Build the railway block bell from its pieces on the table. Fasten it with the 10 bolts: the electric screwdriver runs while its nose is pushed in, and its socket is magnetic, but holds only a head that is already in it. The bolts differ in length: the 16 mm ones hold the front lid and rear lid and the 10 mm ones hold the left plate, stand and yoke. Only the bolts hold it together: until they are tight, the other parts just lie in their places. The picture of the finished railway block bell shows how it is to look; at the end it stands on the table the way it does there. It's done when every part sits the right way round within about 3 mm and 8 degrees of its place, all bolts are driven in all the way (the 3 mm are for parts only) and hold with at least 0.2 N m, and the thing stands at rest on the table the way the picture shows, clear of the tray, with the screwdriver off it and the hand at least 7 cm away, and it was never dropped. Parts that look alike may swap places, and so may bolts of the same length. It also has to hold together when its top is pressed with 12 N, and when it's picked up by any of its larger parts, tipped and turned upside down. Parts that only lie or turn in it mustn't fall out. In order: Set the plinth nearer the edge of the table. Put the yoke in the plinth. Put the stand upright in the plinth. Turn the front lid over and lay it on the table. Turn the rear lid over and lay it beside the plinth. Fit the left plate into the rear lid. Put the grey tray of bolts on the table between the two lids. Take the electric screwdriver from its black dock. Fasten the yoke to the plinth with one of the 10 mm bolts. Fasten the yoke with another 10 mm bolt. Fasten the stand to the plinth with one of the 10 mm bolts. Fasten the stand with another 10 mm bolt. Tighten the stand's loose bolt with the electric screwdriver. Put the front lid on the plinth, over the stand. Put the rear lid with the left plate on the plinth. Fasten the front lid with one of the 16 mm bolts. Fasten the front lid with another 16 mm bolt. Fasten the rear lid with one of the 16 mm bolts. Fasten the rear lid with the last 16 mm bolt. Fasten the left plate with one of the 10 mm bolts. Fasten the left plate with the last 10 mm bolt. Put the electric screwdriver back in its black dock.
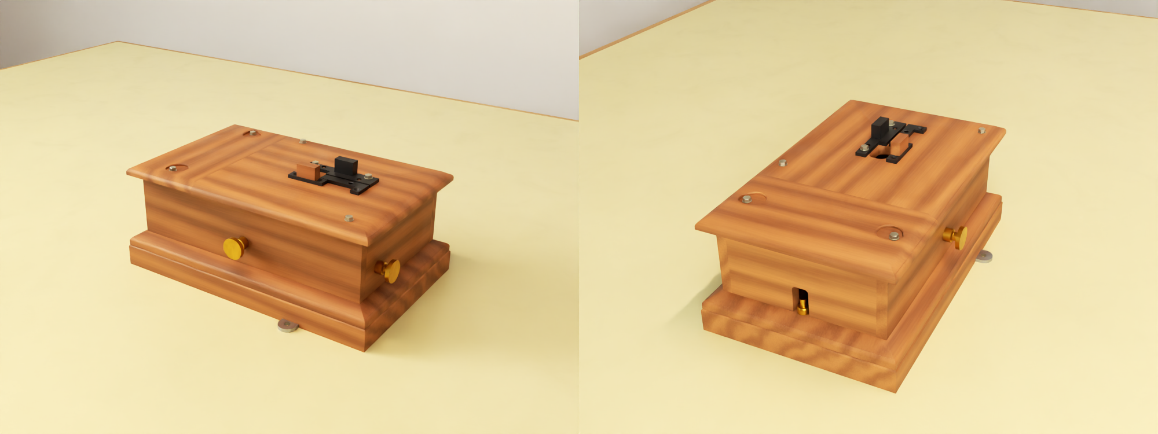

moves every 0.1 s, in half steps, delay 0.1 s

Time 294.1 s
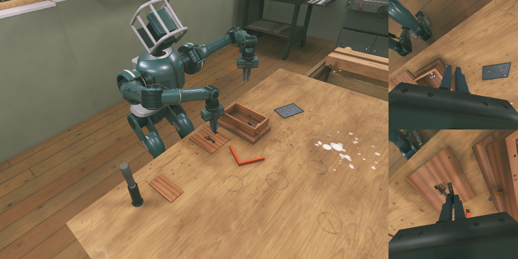C540 R514712495506600498587495549007e450635458 L564680566499600499600501502009e555642639

R494530495502458510500
R495538496502474505500
R499534497501486503500e508514501
R500524500
R500512500
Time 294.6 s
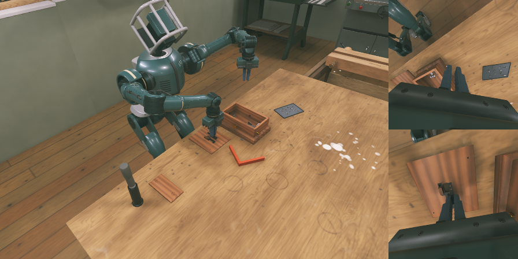C540 R513720494500600500570500571007e452641458 L564680566499600500600501502009e555642639

R500504500
R500500500
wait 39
R500502500
R500506500
R500512500
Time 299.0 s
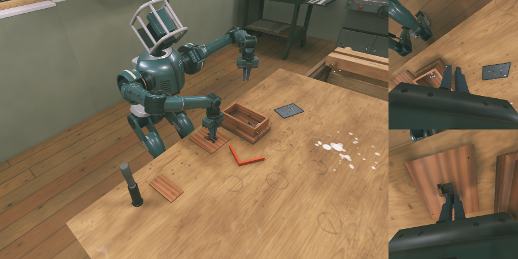C540 R513721494500600500571500571007e452642458 L564680566499600499600501502009e555642639

R500512500
R500508500
R500506500
R500506500
hold
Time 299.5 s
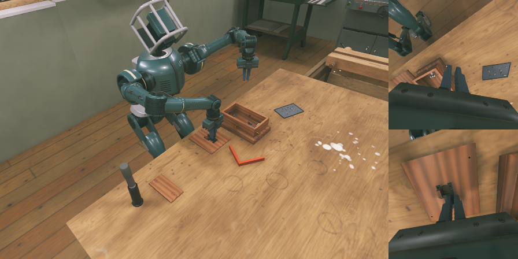C540 R513723494500600500571500571007e453643457 L564680566499600499600501502009e555642639

hold
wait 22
R500504500498500499515
R500504500498500499508
hold
hold
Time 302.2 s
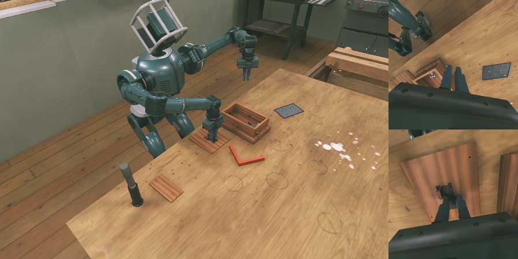C540 R513724494500600499571500571015e453643458 L564680566499600500600501502009e555642639

R500498500
hold
R500496500
R500488500
R500474500
R500460500
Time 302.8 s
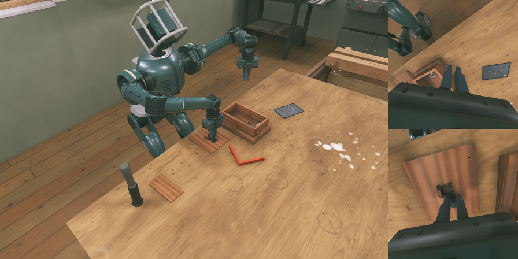C540 R513721494500600499571500571015e452642458 L564680566499600500600501502009e555642639

R500444500
R500428500
R499422502
R501430503
R502446501e492470507
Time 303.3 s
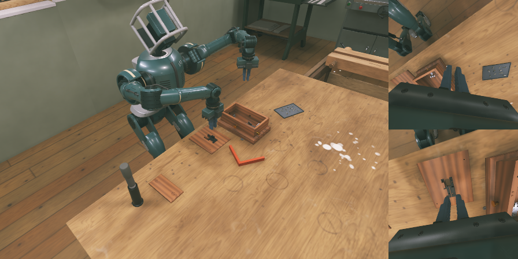C540 R513705494501600499571500571015e450635458 L564680566499600500600501502009e555642639

R500466500
R500480500
hold
hold
hold
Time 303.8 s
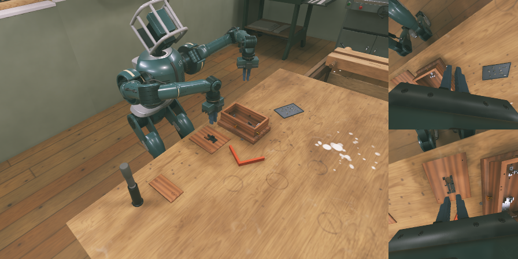C540 R513699494500600499571500571015e448631459 L564680566499600500600501502009e555642639

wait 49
B500502500
B500507500
B500514500
B500521500
B500526500
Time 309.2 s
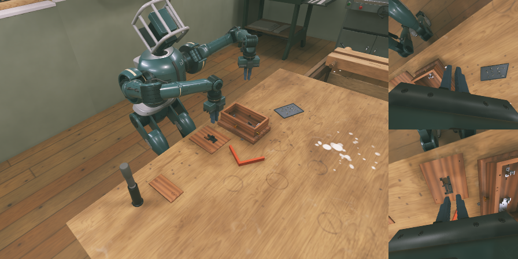C540 R517699498500600499571500571015e452631463 L568680569499600500600501502009e559642642

B500531500
B500533500
B500534500
B500533500
B500530500
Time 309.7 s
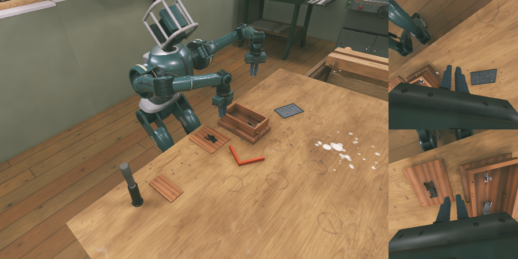C540 R527699509500600499571500571015e461631472 L578680581499600500600501502009e568642652

B500526500
B499520500
B499513500
hold
hold
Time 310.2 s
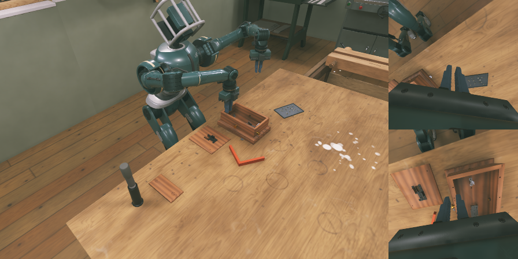C540 R535698518500600499571500571015e470631482 L586680589499600499600501502009e577642661

hold
hold
hold
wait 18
L500500500500500500507
L504504495500504500500
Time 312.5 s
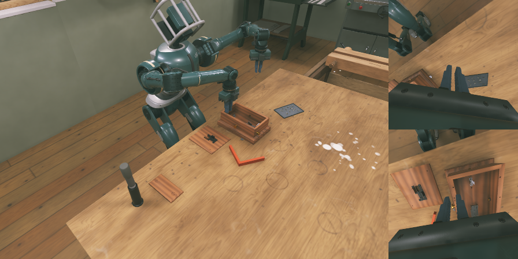C540 R535699517500600499571500571015e470631482 L586680588499600500600501502009e577642661

L510508492500508500517
L520516485500514500500
L525520478500520500519
L529524476500522500500
L530524476500522500520
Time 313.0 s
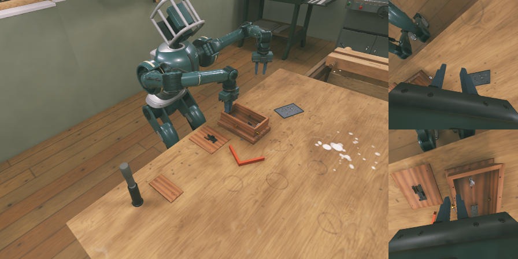C540 R535699517500600499571500571015e470631482 L589683585499600500600501492039e578642659

L530524476500522500500
L531524475500522500520
L529522474501522498500
L529522474499522497516
L532526473498526499500
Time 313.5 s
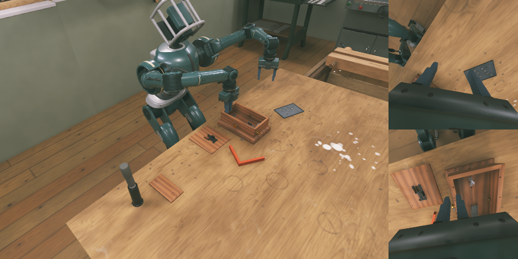C540 R535699517500600499571500571015e470631482 L598689578499600500595501470077e582642650

L537528471500528500516
L544534465500534500500e511498457
L550540457500540500518
L557544451498544499500
L560546450499544497500
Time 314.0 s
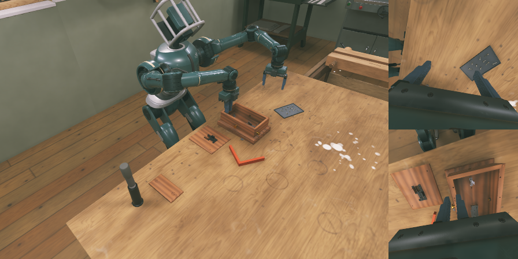C540 R535699517500600499571500571015e470631482 L608697570499600500584501446107e584642641

L564548450501546498500
L566548446500550500500
L561548448498546499500
L554546454498540499500
L539546467499530497500
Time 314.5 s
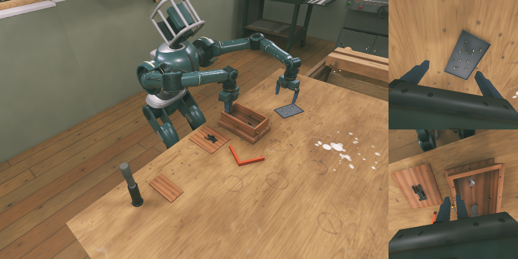C540 R535699517500600499571500571015e470631482 L626711556499600500551501414110e587650617

L524546480499518497500
L513538491498508499500
L504524495
L501512498500500500500
hold
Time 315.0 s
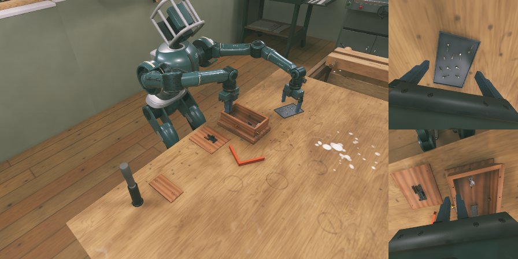C540 R535699517500600499571500571015e470631482 L631720552499600500541500409110e586655612

hold
hold
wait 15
L500502500
L500510500
L498518499
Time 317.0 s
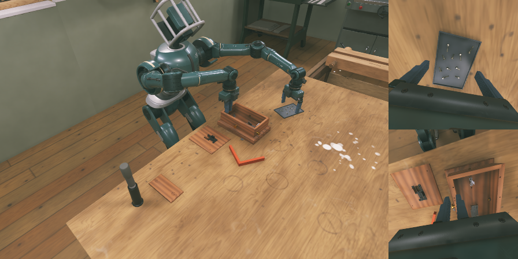C540 R535699517500600499571500571015e470631482 L631721552500600500541500409110e586655612

L498526499
L501526498
L502520501
L500512500
hold
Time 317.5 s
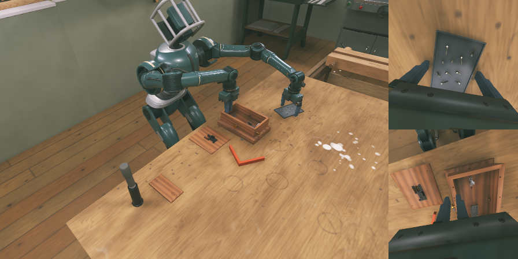C540 R535699517500600499571500571015e470631482 L630727552499600500541500409110e586658611

hold
L500498500500500500460
L500498500500500500460
L500500500500500500460
L500500500500500500460
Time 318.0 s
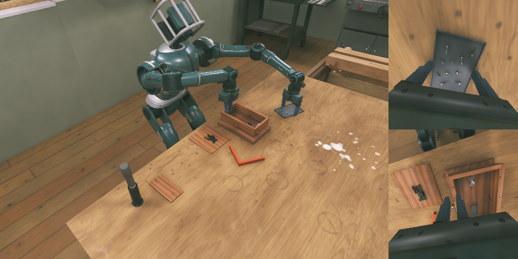C540 R535699517500600499571500571015e470631482 L630727551500600500541500409096e586658611

L500500500500500500490
L500500500500500500490
L500500500500500500490
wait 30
R496500498500502500500 L500496500
R490498493500506500500 L500484500
R477492483500516500500 L495466498
R460486471500526500500 L485444493e500464509
R444482459500538500500 L473428488
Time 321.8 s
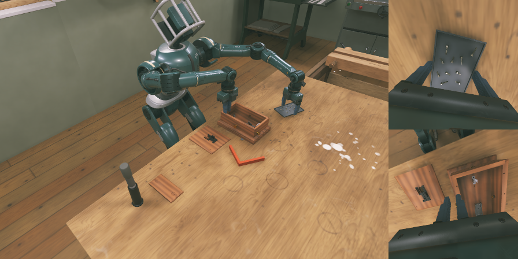C540 R532698515500600499576500565015e467631481 L630724551499600500541501409096e586657612

R431480449500548500500 L461432485
R421478442500556500500 L444442479
R416474438500558500500 L429442472
R412474436500558500500 L417440469
R412476436500558500500e391502493 L410446466
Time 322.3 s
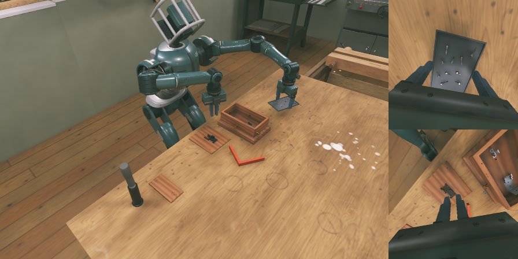C540 R512692500501600499597500523015e446627473 L616708546500600500541500409096e586647615

R412476436500560500500 L403458463e492470490
R412476438502558501500 L399472461
R414474437500558500500 L395480459
R417476436499558502500 L395486461
R422474439499554502500 L395486461e486480463
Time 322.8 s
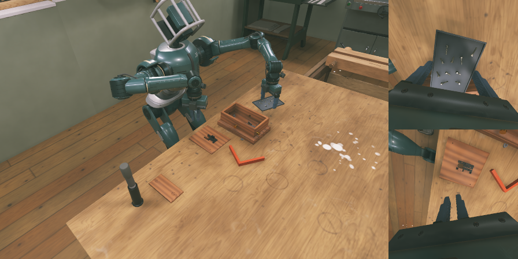C540 R490685483501600500595499470015e417630472 L590701536500600500541501409096e585641612

R429478444500550500500 L395486461
R439482455500542500500 L398486463
R453486463499532502500 L404484465
R466488474499524502500 L415488470
R477492483499516502500 L430488475e478486461
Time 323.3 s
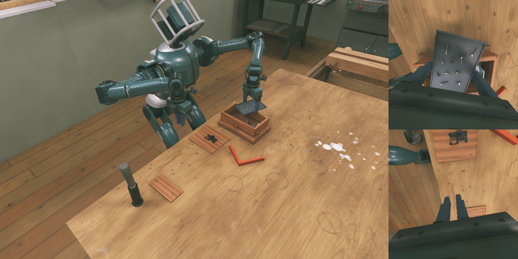C540 R474681471501600500577499436015e400637475 L563699526500600501541501409096e580637600

R487496490500508500500e491500505 L449490481
L468492488
L481494494
hold
hold
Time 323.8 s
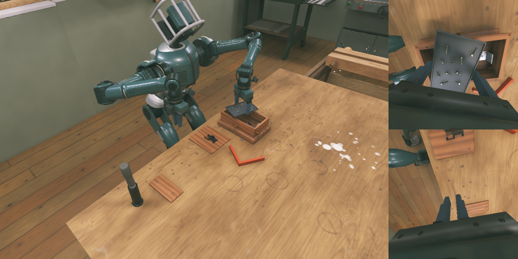C540 R471680469501600500573499432015e398638476 L553699522499600501541501409096e577635593

hold
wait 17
B500498500
B500494500
R498500499500502500500 B500490500
B500487500
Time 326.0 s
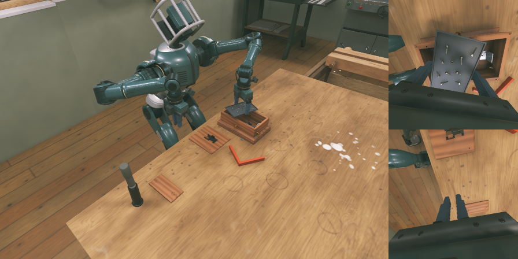C540 R470680468501600500573499432015e396638474 L552699521499600500541501409096e575635592

B500484500
B500481500
B500478500
B500475499
B500473499
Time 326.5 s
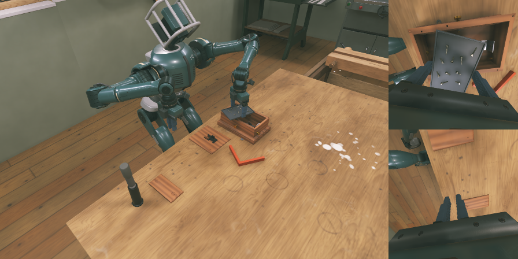C540 R464680461501600500573499431015e389638467 L546699514499600500541501409096e568635584

B500470500
B500468500
B500466500
B500464499
B500462500
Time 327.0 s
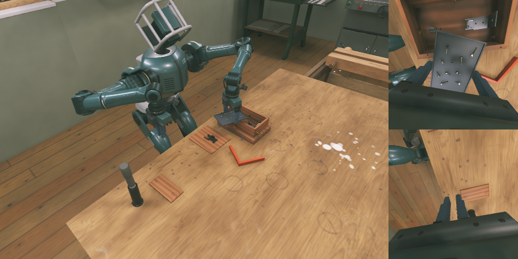C540 R452680449501600500573499431015e377638454 L534699502499600500540501409096e556635571

B500461500
B501461500
B501461499
B500460499
B500459500
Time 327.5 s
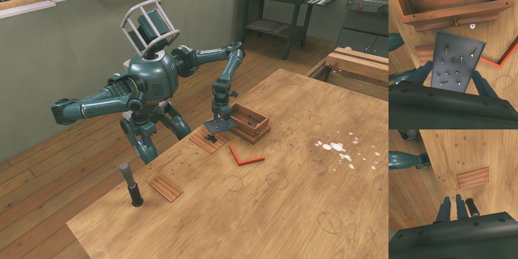C540 R439680435501600500573499431015e365638442 L521699488499600500540501408096e545635559

B500460500
B500461500
B500461499
B500462499
B500464499
